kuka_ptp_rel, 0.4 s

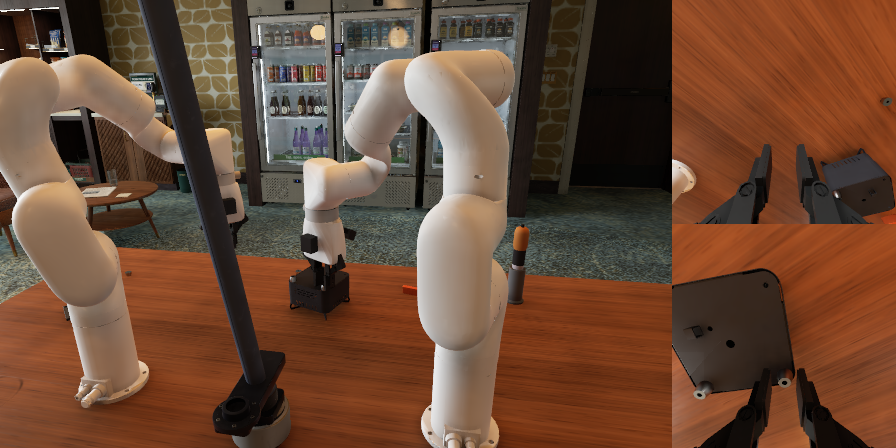R joints 71 3 -27 134 2 43 -107, 368 -26 113, 1 0 -100, -50 -87 0, 26. L joints 53 -16 -40 140 -12 53 67, 432 248 168, -1 -1 -100, 71 -71 0, 26. Camera -569 -264 582, 92 20 -33, 21 -98 -2

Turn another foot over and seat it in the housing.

R: PTP_REL {A1 -1.38, A2 -1.05, A3 -0.22, A4 -3.38, A5 5.12, A6 4.19, A7 -3.70}
L: PTP_REL {A1 4.11, A2 19.25, A3 -6.13, A4 -12.51, A5 23.77, A6 3.59, A7 -18.29}
